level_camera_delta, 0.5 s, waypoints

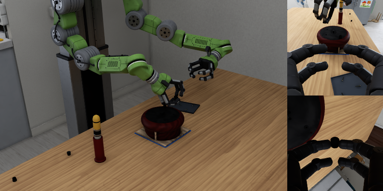R 124 712 1437, 69 71 15, 53 -64 55, 11, tips 19 -13 131, 18 13 131, -18 12 130, -18 -13 130. L 220 694 1635, -65 30 -69, -73 0 69, 26, tips 18 21 131, 18 -21 131, -18 -20 130, -18 21 130. Base. Camera 883, -2 43 90, 100 4 0

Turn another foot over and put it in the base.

R506539484463498545497t500501499i500499500m500500500r500500500 L500500499500500500501t500499500i500500500m500500500r500500500 B500500500
